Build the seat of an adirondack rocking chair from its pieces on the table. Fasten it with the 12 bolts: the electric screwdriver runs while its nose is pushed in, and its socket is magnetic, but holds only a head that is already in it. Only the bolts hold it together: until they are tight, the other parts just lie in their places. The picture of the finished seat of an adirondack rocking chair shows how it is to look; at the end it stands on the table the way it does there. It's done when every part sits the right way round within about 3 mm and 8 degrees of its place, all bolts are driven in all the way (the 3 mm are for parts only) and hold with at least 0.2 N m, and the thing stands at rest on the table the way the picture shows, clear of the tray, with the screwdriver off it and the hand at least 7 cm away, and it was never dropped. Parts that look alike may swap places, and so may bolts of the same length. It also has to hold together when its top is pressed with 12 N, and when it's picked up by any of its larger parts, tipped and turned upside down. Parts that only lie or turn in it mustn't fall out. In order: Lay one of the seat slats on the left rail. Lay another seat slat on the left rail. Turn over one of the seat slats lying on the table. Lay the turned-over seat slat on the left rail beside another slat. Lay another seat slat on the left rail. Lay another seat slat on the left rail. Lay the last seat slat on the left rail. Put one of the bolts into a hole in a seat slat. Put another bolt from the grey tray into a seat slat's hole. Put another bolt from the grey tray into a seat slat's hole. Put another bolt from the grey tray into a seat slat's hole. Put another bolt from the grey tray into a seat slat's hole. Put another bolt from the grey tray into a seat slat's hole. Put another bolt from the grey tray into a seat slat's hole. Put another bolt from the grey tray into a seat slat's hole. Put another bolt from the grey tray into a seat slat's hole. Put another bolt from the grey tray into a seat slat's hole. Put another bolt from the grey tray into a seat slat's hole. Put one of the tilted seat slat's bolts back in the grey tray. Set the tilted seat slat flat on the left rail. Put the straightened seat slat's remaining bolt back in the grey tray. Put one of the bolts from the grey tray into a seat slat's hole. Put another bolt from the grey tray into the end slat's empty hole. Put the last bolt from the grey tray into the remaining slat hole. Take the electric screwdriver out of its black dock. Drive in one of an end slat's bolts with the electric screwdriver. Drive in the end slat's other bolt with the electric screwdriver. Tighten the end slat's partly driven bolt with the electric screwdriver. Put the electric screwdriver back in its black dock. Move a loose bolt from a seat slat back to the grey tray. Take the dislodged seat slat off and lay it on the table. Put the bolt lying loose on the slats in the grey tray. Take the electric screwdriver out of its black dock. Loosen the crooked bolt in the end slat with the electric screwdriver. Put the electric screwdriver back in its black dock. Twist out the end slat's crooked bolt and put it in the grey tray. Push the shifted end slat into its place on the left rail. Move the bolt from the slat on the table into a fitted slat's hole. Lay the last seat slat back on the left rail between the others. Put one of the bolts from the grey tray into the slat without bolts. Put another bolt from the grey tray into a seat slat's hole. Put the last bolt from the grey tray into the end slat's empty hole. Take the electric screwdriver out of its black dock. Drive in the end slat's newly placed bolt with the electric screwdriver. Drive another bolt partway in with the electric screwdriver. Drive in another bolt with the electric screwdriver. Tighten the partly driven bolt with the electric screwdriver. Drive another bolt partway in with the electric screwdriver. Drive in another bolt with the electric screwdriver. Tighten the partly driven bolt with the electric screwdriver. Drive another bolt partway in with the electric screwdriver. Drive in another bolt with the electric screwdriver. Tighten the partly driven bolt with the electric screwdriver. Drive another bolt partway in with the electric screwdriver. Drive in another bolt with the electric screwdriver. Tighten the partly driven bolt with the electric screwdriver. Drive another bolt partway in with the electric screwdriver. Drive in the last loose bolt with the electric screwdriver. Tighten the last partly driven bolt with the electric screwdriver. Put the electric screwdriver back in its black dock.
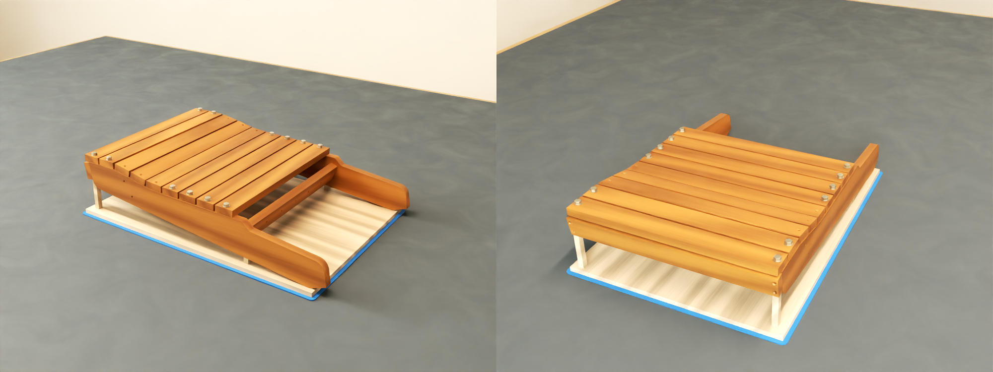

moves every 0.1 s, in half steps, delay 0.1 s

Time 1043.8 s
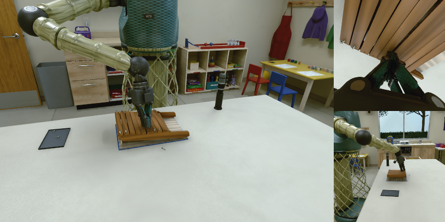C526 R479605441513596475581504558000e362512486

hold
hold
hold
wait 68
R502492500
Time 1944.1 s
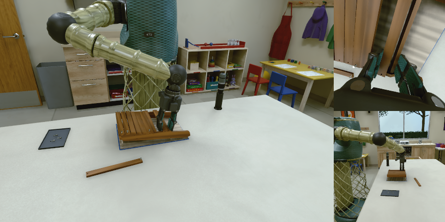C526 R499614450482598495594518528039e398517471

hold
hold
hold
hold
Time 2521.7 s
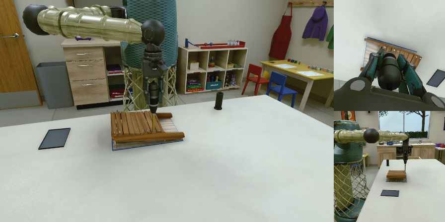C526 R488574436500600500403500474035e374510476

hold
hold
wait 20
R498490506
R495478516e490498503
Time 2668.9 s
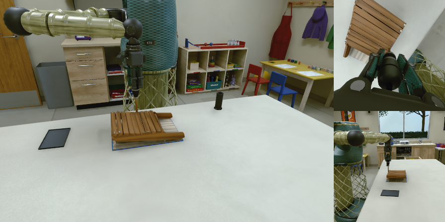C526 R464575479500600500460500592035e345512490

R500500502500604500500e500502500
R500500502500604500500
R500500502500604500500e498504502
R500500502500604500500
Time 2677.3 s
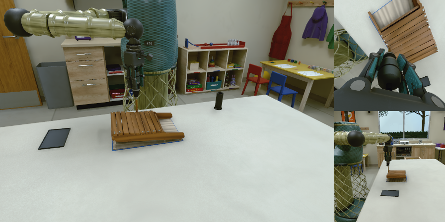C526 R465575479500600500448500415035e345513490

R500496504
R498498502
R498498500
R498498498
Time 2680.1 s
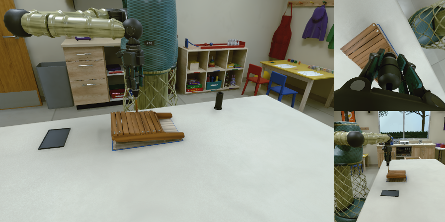C526 R464575480500600500563500577035e344514490

R500500502500604500500e500504500
R502500500500602500500
R502500500500602500500
R502500500500602500500e500502500
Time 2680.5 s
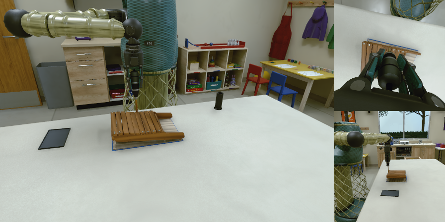C526 R464575480500600500599500511035e344514491

R502500502500604500500
R500500502500604500500e500506500
R500498502500602500500
R502500502500588500500
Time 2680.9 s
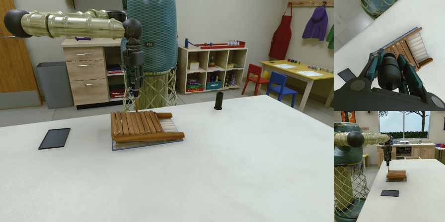C526 R464575480500600500579500438035e344514490

R502500500500568502500e502504498
R502500500502542500500
hold
R500498502500502500500
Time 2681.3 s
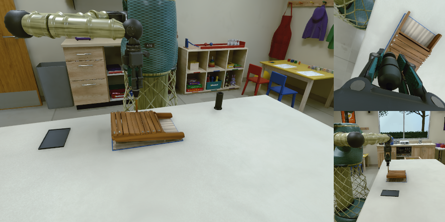C526 R464575480500600500546500411035e344515490

hold
hold
hold
R500500500
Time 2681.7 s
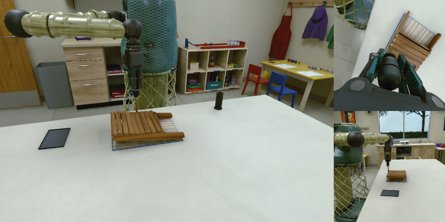C526 R464575480500600500546500411035e344514490

hold
hold
hold
hold
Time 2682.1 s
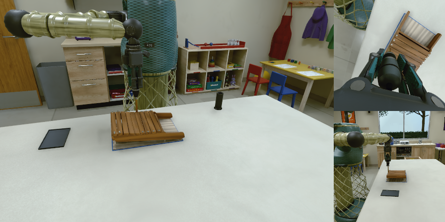C526 R464575480500600500546500411035e344514491

hold
hold
hold
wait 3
R502496500500496500500
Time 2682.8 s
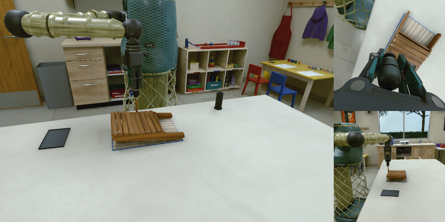C526 R464575480500600500546500411035e344514491

R502494500500494500500
R500488500
R500486502
hold
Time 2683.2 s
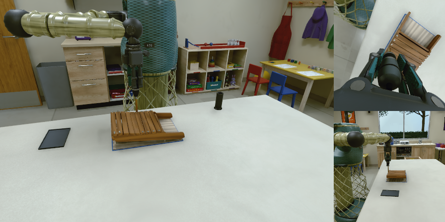C526 R464574480500600500548500412035e344514490

hold
hold
hold
hold
R502498500500492500500
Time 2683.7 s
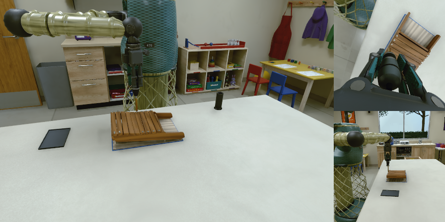C526 R464574480500600500548500412035e344514491

R500498500500472500500
R500496500500446500500e500502500
R500496500500422500500
R500498500500404500500e500502500
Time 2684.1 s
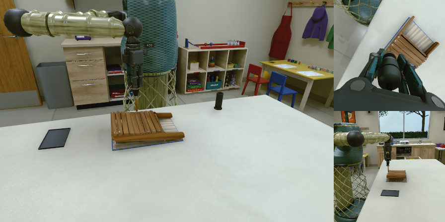C526 R464573480500600500565500424035e344514491

R500498500500400500500
R500496500500398500500e500502500
R500496500500398500500
R500498500500398500500e500504500
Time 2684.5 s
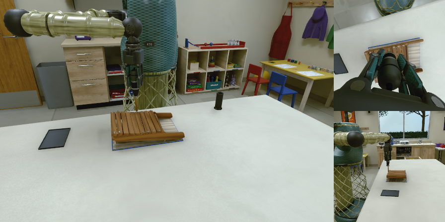C526 R464573480500600500599500488035e344514491

R500496500500398500500
R500498500500398500500e500504500
R500498500500398500500
R500498500500398500500e500502500
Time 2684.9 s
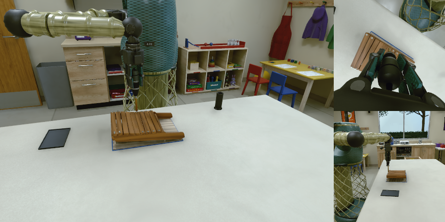C526 R464573480500600500585500552035e344514491

R502498500500398500500
R502498500500396500500e502502498
R502498500500398500500
R500498502502400500500e502504500
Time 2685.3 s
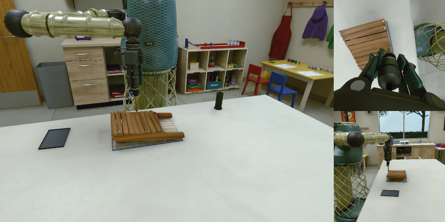C526 R464574479500600500515500599035e344515490

R500496502500398500500
R502496500500398500500e502502500
R502496500500396500500
R502498502500398502500e502504498
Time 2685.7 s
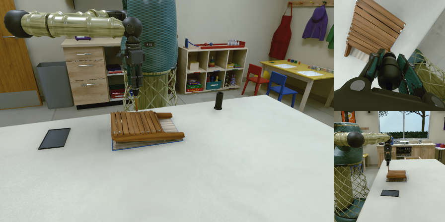C526 R464574479500600500443500582035e344515490

R502494500500398500500
R502500502500398500500
R502498500500398500500e500500500
R502498502500398500500
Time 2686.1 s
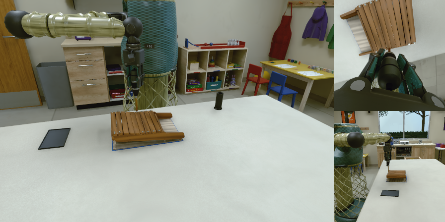C526 R464574479500600500402500519035e345515490

R500496502500398500500
R500496500500396500500e500502500
R502498502500402500500
R502498500500420500500
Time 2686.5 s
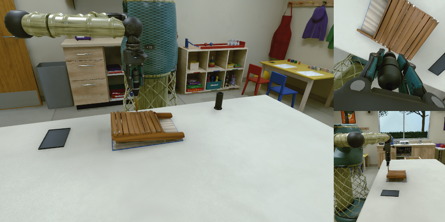C526 R464573480500600500416500446035e344515490

R500500502500444500500
R500498502500472500500
R500500500500490500500
R502502500
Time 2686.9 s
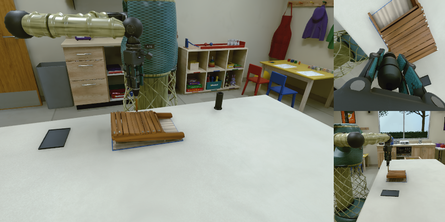C526 R464574480500600500447500415035e344515490

hold
R500500502
R498498502
R498498500
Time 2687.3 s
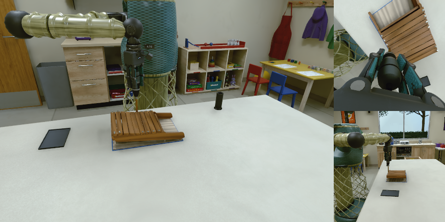C526 R464575480500600500448500415035e345515490

R500498498
R502498498e504508498
R504498498
R504498500
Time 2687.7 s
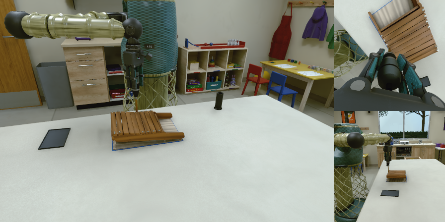C526 R464575479500600500448500415035e344516490

R504498502
R502496504
R500496506
hold
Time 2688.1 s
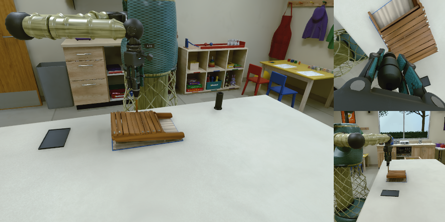C526 R465575480500600500448500415035e345516490

R498498502
R498498498
hold
hold
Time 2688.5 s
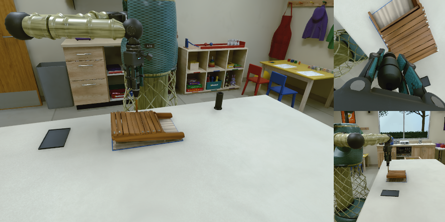C526 R464575480500600500448500415035e344517490

R502498500
R502500500
R502500500500504502500
R500500502500524500500
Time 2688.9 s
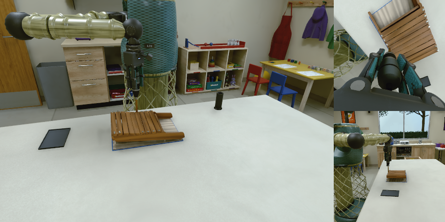C526 R464575480500600500448500415035e344517490

R500500502500548500500
R500500500500574500500e500504500
R500500498500594500500
R500500500500602500500e502502500
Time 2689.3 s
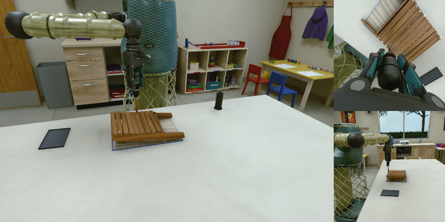C526 R464575480500600500428500430035e344516490

R500500500500604502500
R500500500500602502500e502502498
R500500500500602500500
R500500500500604500500e500502500
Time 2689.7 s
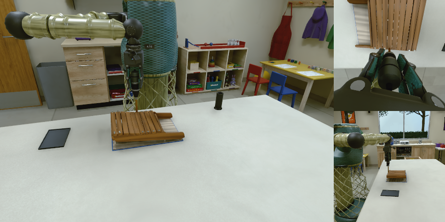C526 R464575479500600500400500499035e345516490

R500500500500604500500
R500500500500604500500e500502500
R500500502500602502500
R500500502500602500500e500502500
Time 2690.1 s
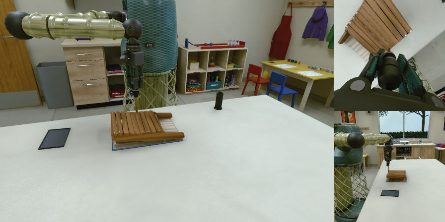C526 R464575479500600500435500576035e344516490

R500500502500602500500
R500500502500602500500e498504500
R500500500500602500500
R500500500500602500500e498502500
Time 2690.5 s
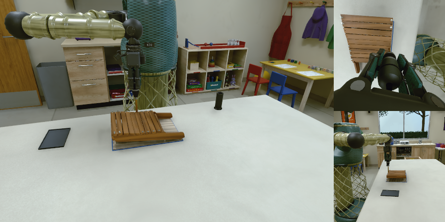C526 R464575480500600500506500600035e344516490

R500500502500602500500
R500500502500602500500e500502500
R500500502500602500500
R500500502500604500500e500502500
